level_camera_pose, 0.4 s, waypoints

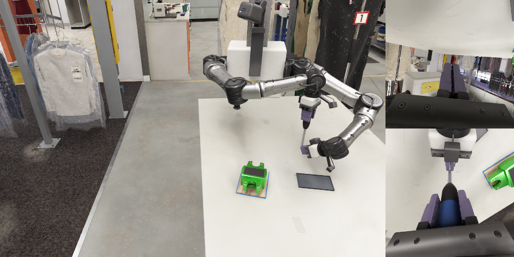R 489 614 1132, 0 100 0, -70 0 -71, 31. L 498 782 1117, -43 54 72, -85 1 -52, 2. Base. Camera 878, -1 50 86, 100 3 0
R622653533500600500430500429031 L625696529457554572415501448002 B500500500

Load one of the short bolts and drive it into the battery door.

R622653533500600501430500429000 L625695530456553573415501448003
